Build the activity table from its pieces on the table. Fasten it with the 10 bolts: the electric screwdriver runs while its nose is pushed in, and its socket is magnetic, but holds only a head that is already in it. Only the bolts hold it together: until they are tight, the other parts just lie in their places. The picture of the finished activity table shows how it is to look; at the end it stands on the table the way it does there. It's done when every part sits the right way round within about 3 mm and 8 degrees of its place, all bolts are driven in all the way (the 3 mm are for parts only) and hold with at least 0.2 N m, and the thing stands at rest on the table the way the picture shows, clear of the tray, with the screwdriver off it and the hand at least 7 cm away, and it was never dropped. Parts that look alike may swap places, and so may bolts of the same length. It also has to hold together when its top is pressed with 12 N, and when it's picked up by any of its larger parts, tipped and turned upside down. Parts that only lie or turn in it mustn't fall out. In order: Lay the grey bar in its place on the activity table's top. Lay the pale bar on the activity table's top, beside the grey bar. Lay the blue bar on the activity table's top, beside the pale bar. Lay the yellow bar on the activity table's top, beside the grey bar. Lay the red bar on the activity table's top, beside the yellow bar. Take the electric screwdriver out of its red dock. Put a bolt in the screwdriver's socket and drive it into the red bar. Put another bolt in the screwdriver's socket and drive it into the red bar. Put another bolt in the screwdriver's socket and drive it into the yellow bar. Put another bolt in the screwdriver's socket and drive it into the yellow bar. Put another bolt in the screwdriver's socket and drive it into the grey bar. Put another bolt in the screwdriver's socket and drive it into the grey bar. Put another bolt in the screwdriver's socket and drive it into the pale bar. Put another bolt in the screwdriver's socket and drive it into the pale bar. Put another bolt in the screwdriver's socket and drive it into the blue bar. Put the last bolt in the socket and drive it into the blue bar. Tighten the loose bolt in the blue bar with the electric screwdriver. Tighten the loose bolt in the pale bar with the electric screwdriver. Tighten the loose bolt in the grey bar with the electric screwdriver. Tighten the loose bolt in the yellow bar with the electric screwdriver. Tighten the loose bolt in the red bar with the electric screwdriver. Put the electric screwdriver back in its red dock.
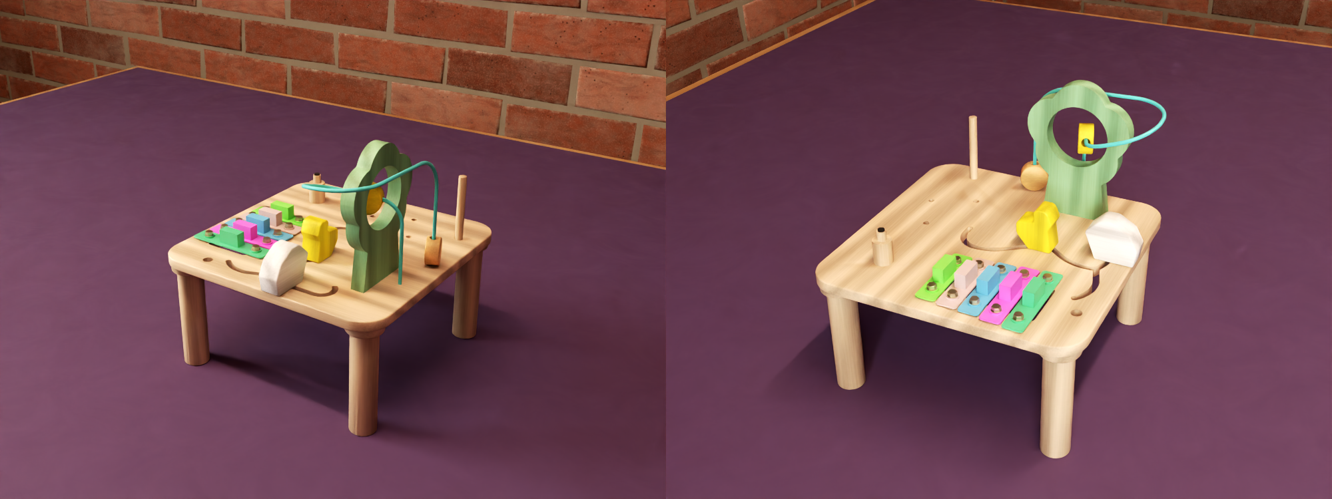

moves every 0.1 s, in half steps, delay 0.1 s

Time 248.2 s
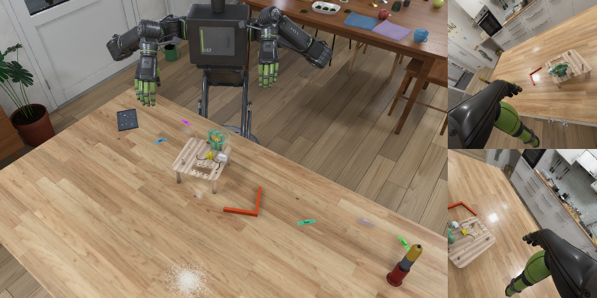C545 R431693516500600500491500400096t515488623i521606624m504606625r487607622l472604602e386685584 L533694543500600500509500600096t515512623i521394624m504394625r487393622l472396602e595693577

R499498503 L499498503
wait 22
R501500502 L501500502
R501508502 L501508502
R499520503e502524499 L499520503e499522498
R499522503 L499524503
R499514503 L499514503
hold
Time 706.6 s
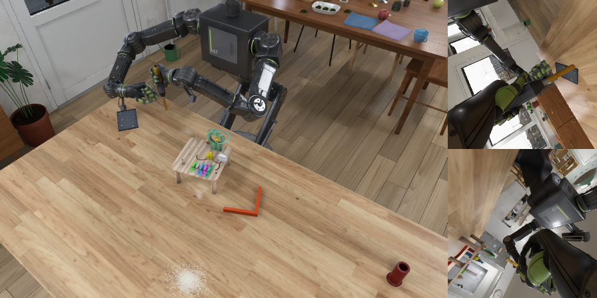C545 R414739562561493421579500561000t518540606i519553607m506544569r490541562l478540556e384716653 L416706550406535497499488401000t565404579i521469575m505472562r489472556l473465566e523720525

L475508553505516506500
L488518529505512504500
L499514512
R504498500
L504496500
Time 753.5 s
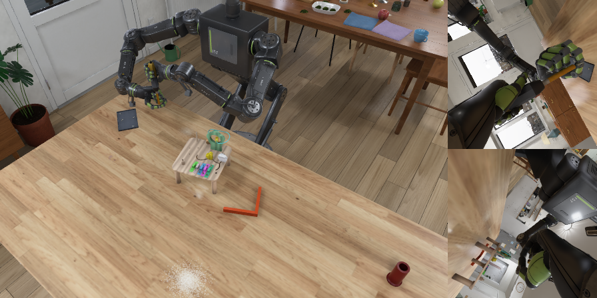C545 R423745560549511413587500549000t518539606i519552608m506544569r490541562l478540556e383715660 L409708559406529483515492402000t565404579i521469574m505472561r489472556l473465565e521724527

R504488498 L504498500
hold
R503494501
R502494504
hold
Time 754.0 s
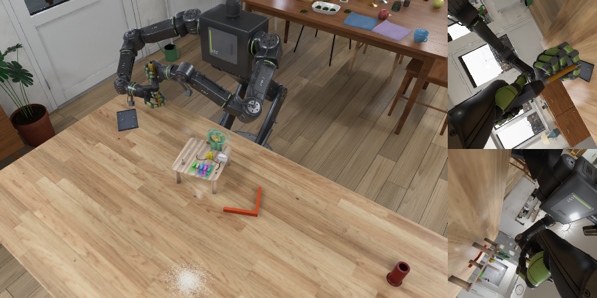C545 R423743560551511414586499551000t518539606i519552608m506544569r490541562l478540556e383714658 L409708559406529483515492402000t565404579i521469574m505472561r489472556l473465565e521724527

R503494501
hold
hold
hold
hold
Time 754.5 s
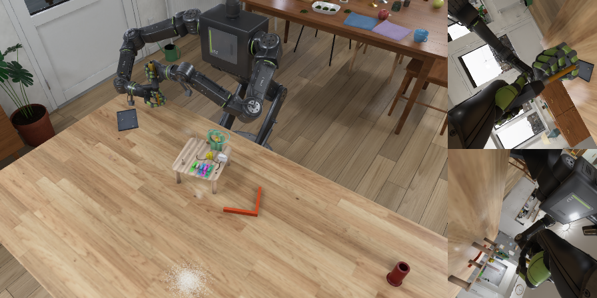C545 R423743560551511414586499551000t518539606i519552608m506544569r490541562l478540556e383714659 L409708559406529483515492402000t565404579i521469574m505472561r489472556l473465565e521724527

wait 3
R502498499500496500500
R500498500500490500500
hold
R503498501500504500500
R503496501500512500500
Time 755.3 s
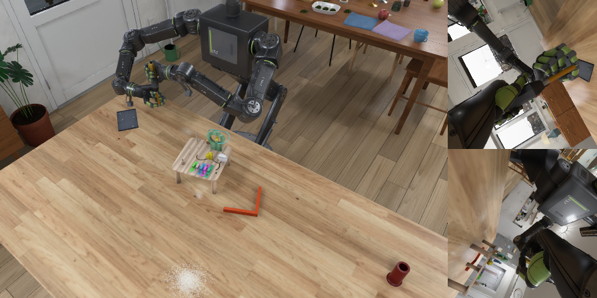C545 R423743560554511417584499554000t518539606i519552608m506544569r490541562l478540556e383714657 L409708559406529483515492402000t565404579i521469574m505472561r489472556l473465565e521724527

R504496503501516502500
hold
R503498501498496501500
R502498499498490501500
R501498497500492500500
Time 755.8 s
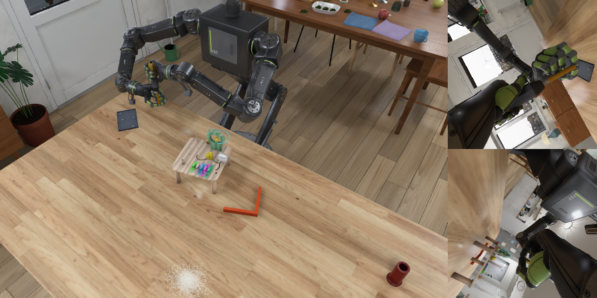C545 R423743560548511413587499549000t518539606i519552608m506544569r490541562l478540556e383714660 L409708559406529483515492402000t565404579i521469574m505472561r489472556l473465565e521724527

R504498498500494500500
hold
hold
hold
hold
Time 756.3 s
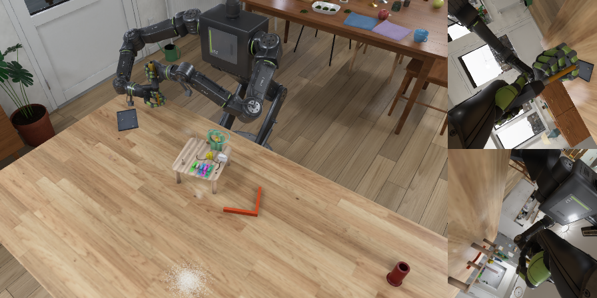C545 R423743560552511416585499553000t518539606i519552608m506544569r490541562l478540556e383714658 L409708559406529483515492402000t565404579i521469574m505472561r489472556l473465565e521724527

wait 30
Rt500501500i500499500
Rt500500501i500499500
Rt500498500i500502500
Rt500495500i499505499
Rt500494500i499505500
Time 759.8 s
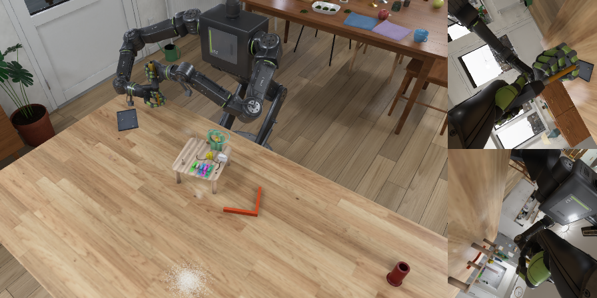C545 R423743560552511415585499553000t518538606i519553608m506544569r490541562l478540556e383714658 L409708559406529483515492402000t565404579i521469574m505472561r489472556l473465565e521724527

R503498501t500498500i499506500m500500501r500500501
Rt500499500m500500502r500500502l500500502
Ri500502500m500499503l500499503
R501498502m500499503r500500502
R500500504m500500502
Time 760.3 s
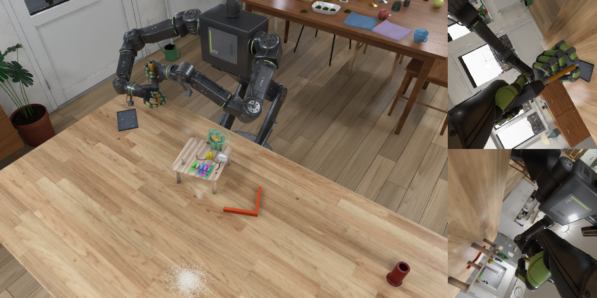C545 R423743560552511415585499553002t518535606i518560608m506543571r490541564l478540558e383714658 L409708559406529483515492402000t565404579i521469574m505472561r489472556l473465565e521724527

R498504510m500500502r500500502l501500501
R495506516m500501502r500499502
R491506522 L510496493499498498500
R490508525 L521498476497498499500
R489508522499498503500t500501499i500498499r500500499 L537500454495496498500
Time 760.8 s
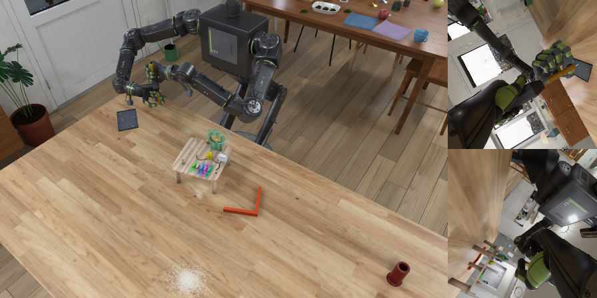C545 R420744564552511415585499553003t518534606i518560608m506544574r491540566l479539560e383715660 L410708558406530482516491402000t565404579i521469574m505472561r489472556l473465565e521724527

R488508511498494510500m500500498r500500498l500500498 L551504438493494499500e558496482
R485508505497490517500m500500497r500500497 L559506430493494499500
R481508507496484522500t500501500m500500497l500500498 L561508426493494499500
R475510508494480528500m500500498r499501498l500500498 L560506429492494497500
R473512509495478530500m500500498 L558502425492492497500
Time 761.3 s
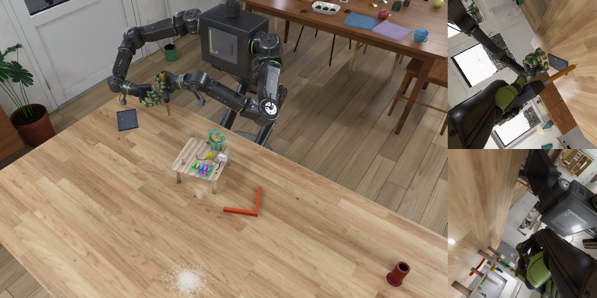C545 R416748567558516420579512560001t518535605i518558607m506544571r491540563l479539557e382713660 L424711540407528475521485403000t565404579i521469574m505472561r489472556l473465565e536724523

R473512509495478530500t500500501i500501501m500500502r500500502l500500502 L556504424492492497500
R472512507495478530500r500500502l500500502 L554508425492492497500
R472512507495478530500r500500502 L552508426492494497500
R474512506495478530500m500500502r500500502l500500501 L555506423492494497500e549490500
R474512506496478527500 L552504422492492497500
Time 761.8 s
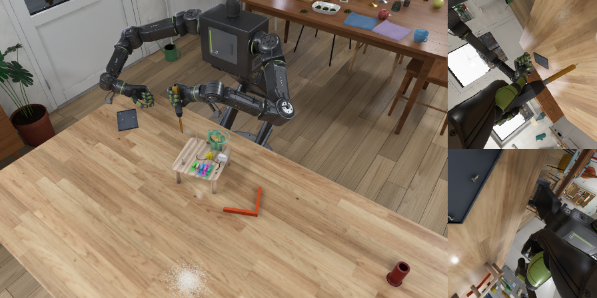C545 R408752570568529432558535573001t518535606i518559608m506544573r490541565l478539558e382709653 L438713519409527468527477406000t565404579i521469574m505472561r489472556l473465565e552724522

R472514507496476527500 L552506422492492497500
R473514509497476529500 L550506423492492497500
R473512509495476530500 L552506422492492497500
R473510509497478529500e502478481 L552506426494492496500
R474510511497478529500 L552508431494494496500
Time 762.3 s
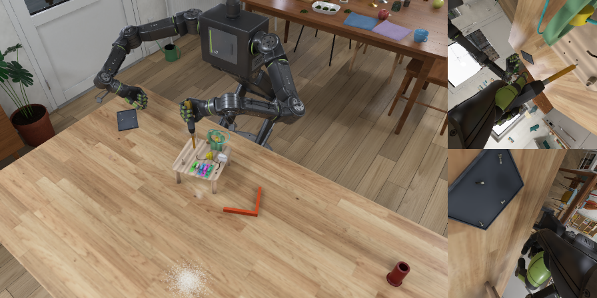C545 R400757572571545446530550581001t518535607i518559608m506544574r490540566l478539559e382705647 L452715497412526459533470410000t565404579i521469574m505472561r489472556l473465565e562722523

R473510509497476529500 L542514445492494497500
R473512509498474528500 L522526473495494498500
R472510507498476528500 L507522492496496497500
R471512510498476528500 L503510501
R473512509498476528500
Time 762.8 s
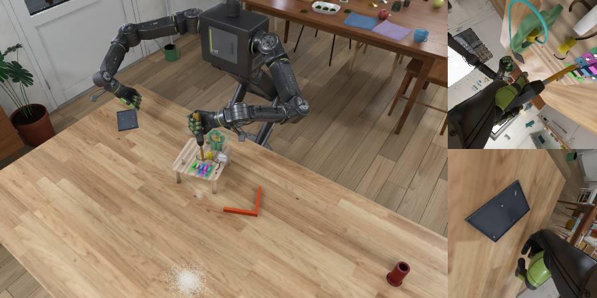C545 R393761575568562461498555583001t518535607i518559608m506544574r490540566l478539559e382701644 L460720487414525455536465413000t565404579i521469574m505472561r489472556l473465565e567722525

R473512509500476527500
R473510509500476527500
R476510510500476527500
R478510509499476530500
R478510509501476529500
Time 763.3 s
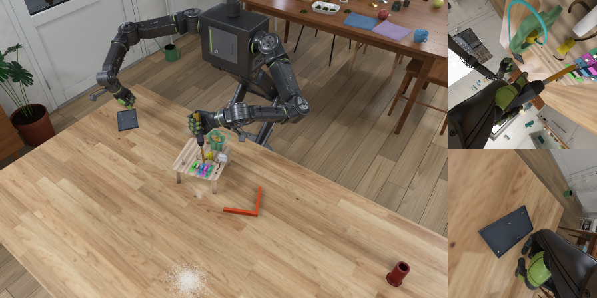C545 R385765577558578476465551579001t518535607i518559608m506544574r490540566l478539559e383698642 L460720487415525455536465413000t565404579i521469574m505472561r489472556l473465565e567722525

R476510510501476529500
R475512508501476529500
R475512508501478529500
R476514510503478528500
R479514511503478528500
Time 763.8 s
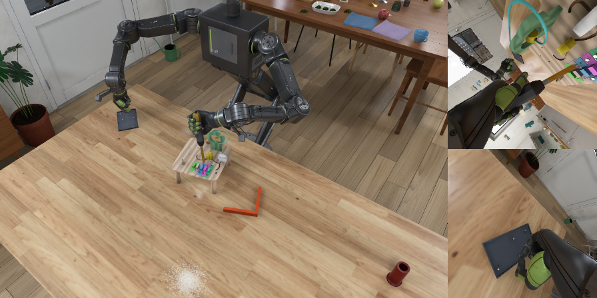C545 R377770580540591488437537568001t518535607i518559608m506544574r490540566l478539559e382695642 L460720487415525455536465413000t565404579i521469574m505472561r489472556l473465565e567722525

R479514511503476528500
R479514511504478529500
R479514511504480529500e502492495
R484516508504480529500
R491518505503480528500
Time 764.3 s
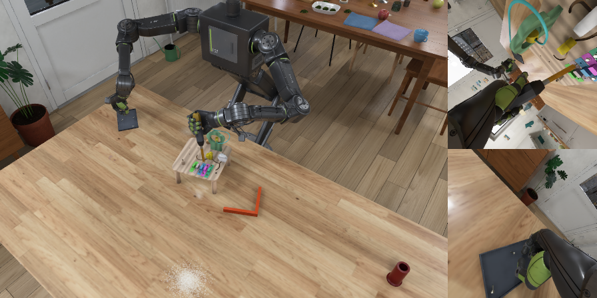C545 R370774583516599497417515554001t518535606i518559608m506544574r490540566l478539559e382694642 L460720487415525455536465413000t565404579i521469574m505472561r489472556l473465565e567722525

R498522501503484523500
R500514500502488517500
R501508502501492511500 L501496502
hold
hold
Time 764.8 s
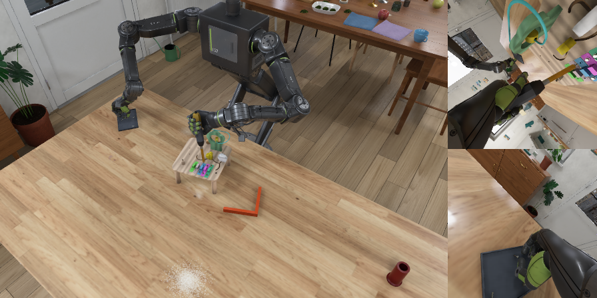C545 R369779583500600500410500543001t518535607i518559608m506544574r490540566l478539559e383695639 L460720487415525455536465413000t565404579i521469574m505472561r489472556l473465565e567722525

hold
hold
hold
hold
hold
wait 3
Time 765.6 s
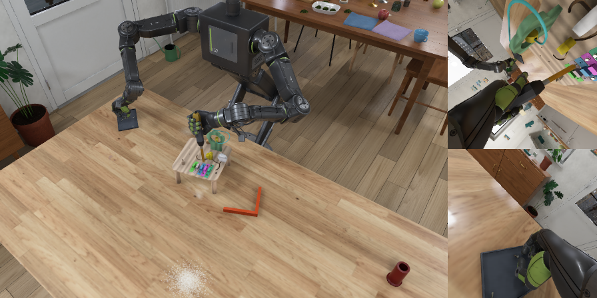C545 R369779583500600500410500543001t518535607i518559608m506544574r490540566l478539559e383695639 L460720487415525455536465413000t565404579i521469574m505472561r489472556l473465565e567722525

hold
hold
hold
hold
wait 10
L499498503
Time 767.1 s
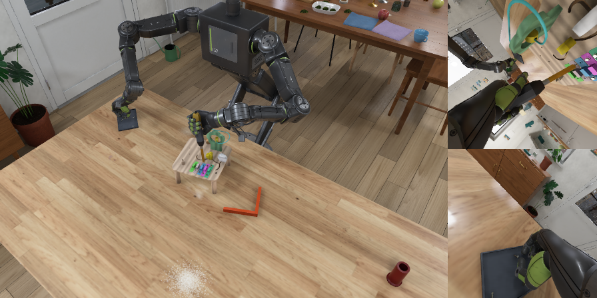C545 R369779583500600500410500544001t518535607i518559608m506544574r490540566l478539559e383695639 L460720487415525455536465413000t565404579i521469574m505472561r489472556l473465565e567722525

L497500499501500497500
L495504498
L497506499
L501506502499500498500
L503502501
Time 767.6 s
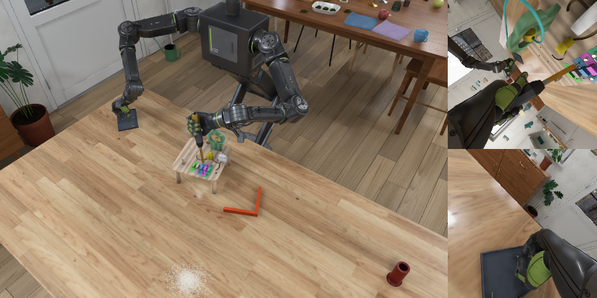C545 R369779583500600500410500544001t518535607i518559608m506544574r490540566l478539559e383695639 L459722487415526455535465413000t565404579i521469574m505472561r489472556l473465565e566722525

L501500502
L499500503
hold
L500498504
hold
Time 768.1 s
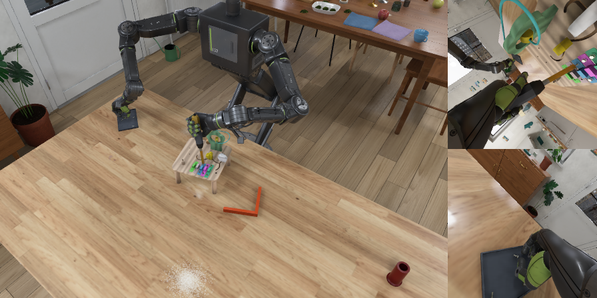C545 R369779583500600500410500544001t518535606i518559608m506544574r490540566l478539559e383695639 L459723487415526455535465413000t565404579i521469574m505472561r489472556l473465565e566722525

hold
L502496504
L502498504
L502496499504500500500
L505494488513500503500
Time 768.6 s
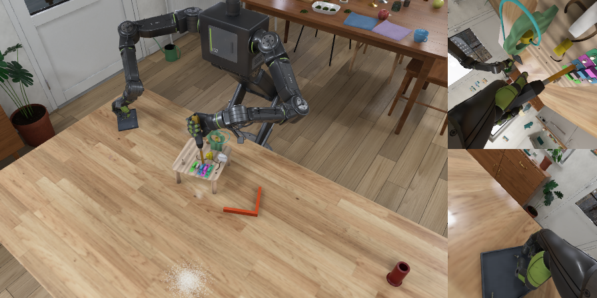C545 R369779583500600500410500544001t518535607i518559608m506544574r490540566l478539559e383695639 L459723487415526455535465413000t565404579i521469574m505472561r489472556l473465565e566722525

L509492478519500506500
L512492476524500508500
L514492475524500508500
L514494475523500506500
L511494478521498505500
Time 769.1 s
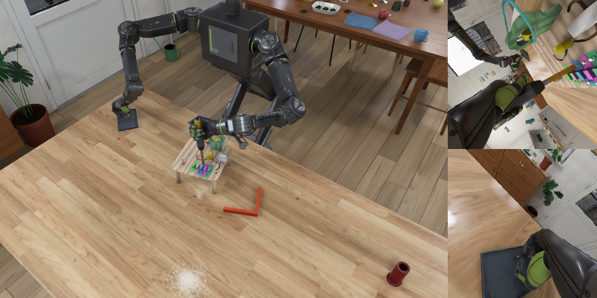C545 R369779583500600500410500544001t518535607i518559608m506544574r490540566l478539559e383695639 L461722481413529460537482409000t565404579i521469574m505472561r489472556l473465565e563723525

L506496490
L502496499504500500500
hold
hold
hold
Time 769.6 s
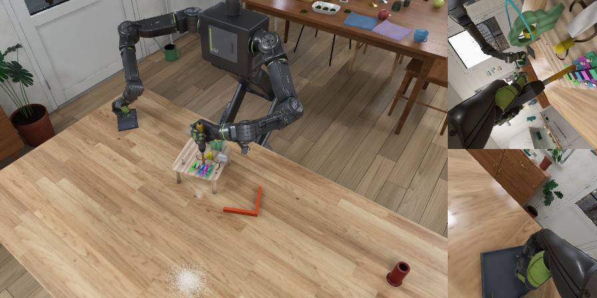C545 R369779583500600500410500544001t518535607i518559608m506544574r490540566l478539559e383695639 L462722478412529462537492408000t565404579i521469574m505472561r489472556l473465565e561724524

hold
hold
hold
hold
hold
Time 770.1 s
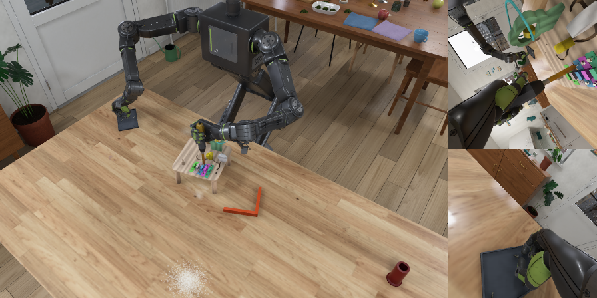C545 R369779583500600500410500544001t518535607i518559608m506544574r490540566l478539559e383695639 L462722478412529462537492408000t565404579i521469574m505472561r489472556l473465565e561723524

hold
hold
hold
hold
hold
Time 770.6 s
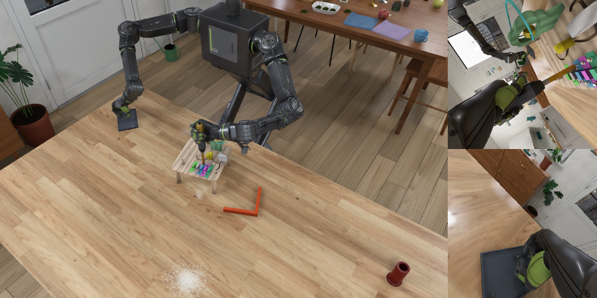C545 R369779583500600500410500544001t518535607i518559608m506544574r490540566l478539559e383695639 L462722478412529462537492408000t565404579i521469574m505472561r489472556l473465565e561724524

hold
hold
hold
hold
hold
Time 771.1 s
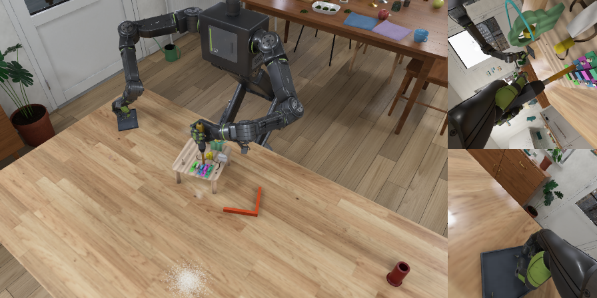C545 R369779583500600500410500544001t518535607i518559608m506544574r490540566l478539559e383695639 L462722478412529462537492408000t565404579i521469574m505472561r489472556l473465565e561724524

hold
hold
hold
hold
hold
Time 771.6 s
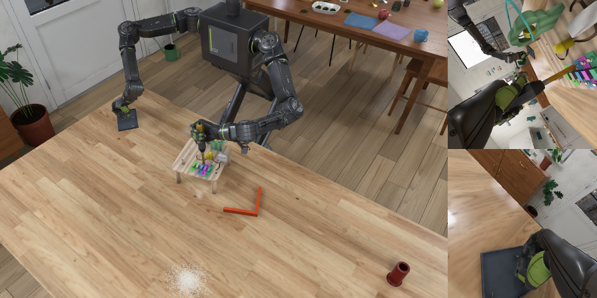C545 R369779583500600500410500544001t518535607i518559608m506544574r490540566l478539559e383695639 L462722478412529462537492408000t565404579i521469574m505472561r489472556l473465565e561724524

hold
hold
L501498502
L498500501
L498502501
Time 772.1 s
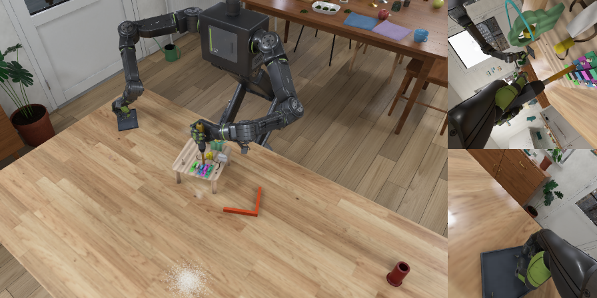C545 R369779583500600500410500544001t518535607i518559608m506544574r490540566l478539559e383695639 L462722478412529462537492408000t565404579i521469574m505472561r489472556l473465565e561724524

L500500500
L500500500
L499498503
L501498502
L504498500
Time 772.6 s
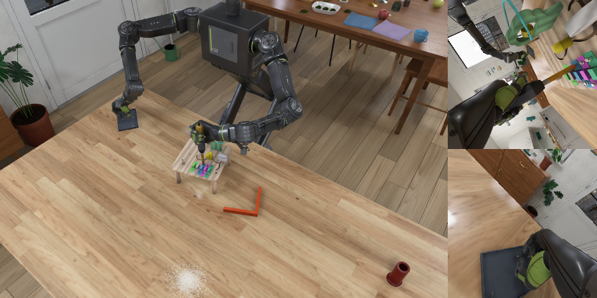C545 R369779583500600500410500544001t518535607i518559608m506544574r490540566l478539559e383695639 L462723477412530462537492408000t565404579i521469574m505472561r489472556l473465565e560724524

hold
L502498504
hold
L500498500
hold
